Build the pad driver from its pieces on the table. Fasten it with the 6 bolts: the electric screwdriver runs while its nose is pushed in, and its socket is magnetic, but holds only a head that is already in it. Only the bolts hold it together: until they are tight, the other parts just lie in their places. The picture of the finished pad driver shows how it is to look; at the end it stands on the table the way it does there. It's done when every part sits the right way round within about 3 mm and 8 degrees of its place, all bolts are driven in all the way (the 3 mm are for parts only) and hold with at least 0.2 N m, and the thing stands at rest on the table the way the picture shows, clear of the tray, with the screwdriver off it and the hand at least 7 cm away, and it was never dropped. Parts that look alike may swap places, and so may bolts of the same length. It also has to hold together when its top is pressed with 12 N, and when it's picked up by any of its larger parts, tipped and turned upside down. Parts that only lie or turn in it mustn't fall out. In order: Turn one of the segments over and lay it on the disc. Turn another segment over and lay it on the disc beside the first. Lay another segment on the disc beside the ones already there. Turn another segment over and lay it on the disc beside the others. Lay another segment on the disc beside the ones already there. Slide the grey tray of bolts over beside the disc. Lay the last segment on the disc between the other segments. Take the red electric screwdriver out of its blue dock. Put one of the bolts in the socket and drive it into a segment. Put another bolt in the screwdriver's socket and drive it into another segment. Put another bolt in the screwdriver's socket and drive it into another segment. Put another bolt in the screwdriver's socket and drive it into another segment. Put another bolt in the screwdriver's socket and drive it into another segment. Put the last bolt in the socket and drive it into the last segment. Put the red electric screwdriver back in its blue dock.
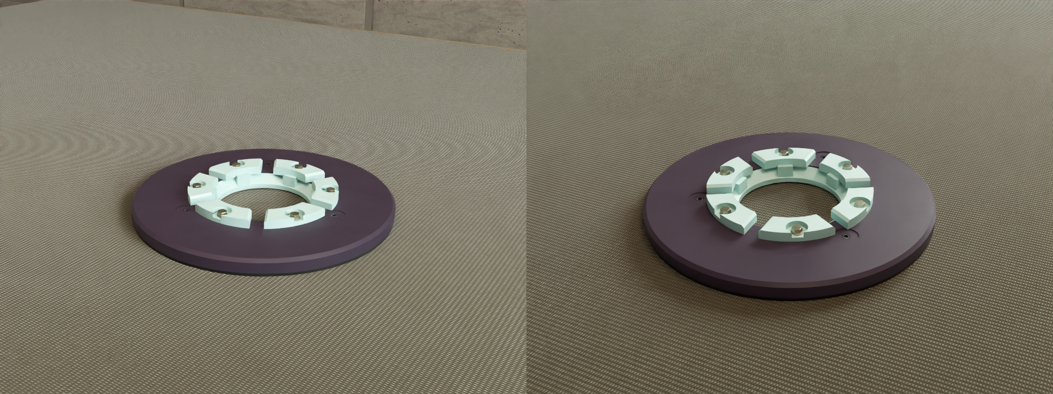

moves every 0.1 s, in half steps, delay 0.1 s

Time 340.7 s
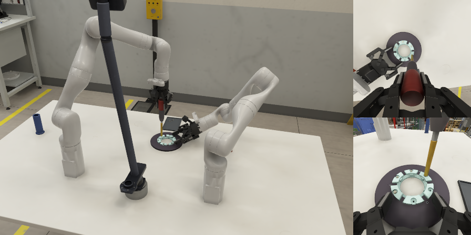C529 R500740616412546490489500599081e604641590 L483694623500600501408500540034e416585595

L497500500
L497500503
L497500505
hold
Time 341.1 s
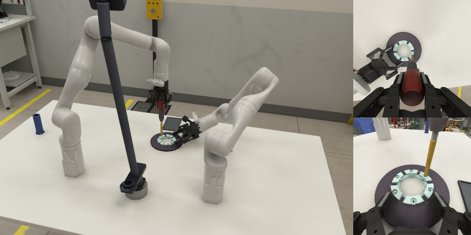C529 R500740616412546490489500599081e604641590 L483694623501600501409500540034e415584595

L497500503
hold
hold
L500500503
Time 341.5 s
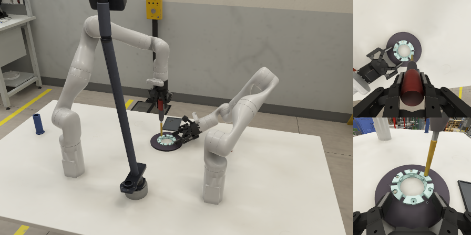C529 R500740616412546490489500599081e604641590 L482694623501600500409501540034e415584595

hold
hold
hold
hold
hold
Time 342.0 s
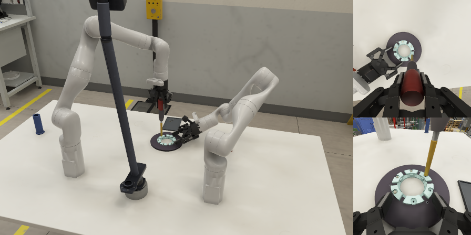C529 R500740616412546490489500599081e604641590 L482694624501600500408501540034e415585596

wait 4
L500502500
L502506499
L503510497
L502514499
L502514499
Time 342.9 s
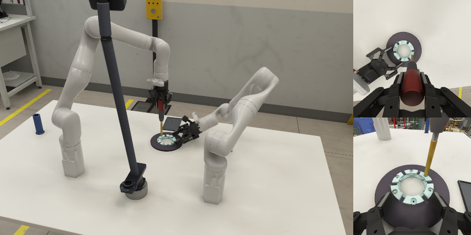C529 R500740616412546490489500599081e604641590 L483695623501600500408501540034e415585596

L499514498
hold
hold
L500510500
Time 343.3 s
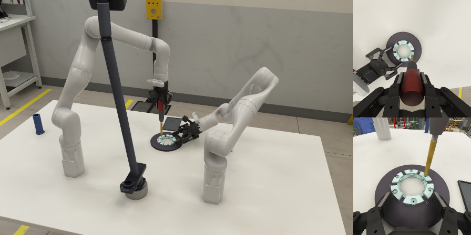C529 R500740616412546490489500599081e604641590 L483695623501600500408501540034e416585596

hold
hold
hold
hold
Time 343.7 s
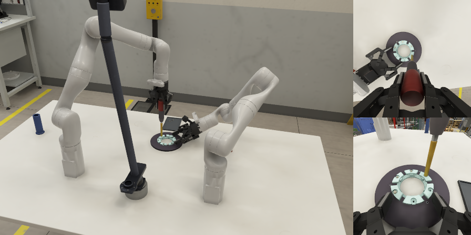C529 R500740616412546490489500599081e604641590 L483695623501600500408501540034e416585596

hold
hold
hold
hold
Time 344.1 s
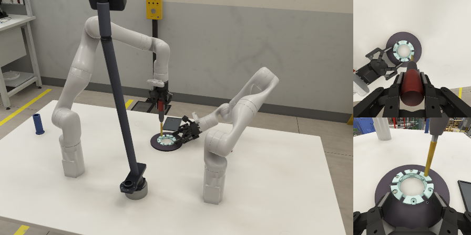C529 R500740616412546490489500599081e604641590 L483695623501600500408501540034e416585596

hold
hold
hold
hold
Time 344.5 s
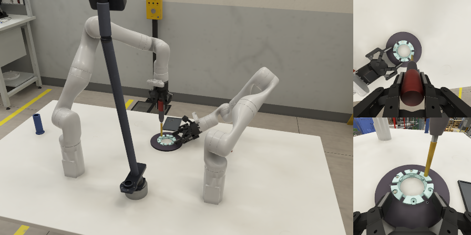C529 R500740616412546490489500599081e604641590 L483695623501600500408501540034e416585596

hold
hold
L502510499
hold
